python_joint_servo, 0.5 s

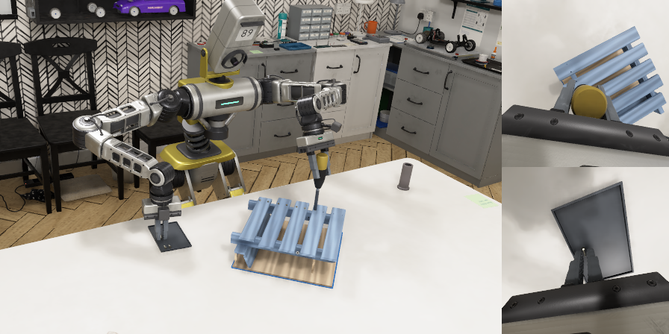R joints 50 83 -65 112 -100 79 -134, 354 -393 17, 0 0 -100, 29 96 0, 9. L joints 103 16 -89 79 -102 85 -117, 570 38 227, 44 1 -90, 0 -100 -1, 36. Torso joints 320. Base. Camera 1645 -1066 944, -72 55 -42, 58 81 7
right.servo_j([0.880, 1.444, -1.130, 1.960, -1.741, 1.372, -2.332])
right.gripper.move(0.009)
left.servo_j([1.790, 0.276, -1.556, 1.375, -1.787, 1.484, -2.038])
left.gripper.move(0.036)
torso.move(0.320)
base.move(0.000, 0.000, 0.000)

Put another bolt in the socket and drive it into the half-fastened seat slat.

right.servo_j([0.876, 1.441, -1.133, 1.958, -1.746, 1.367, -2.331])
left.servo_j([1.781, 0.278, -1.561, 1.377, -1.791, 1.476, -2.036])
left.gripper.move(0.026)
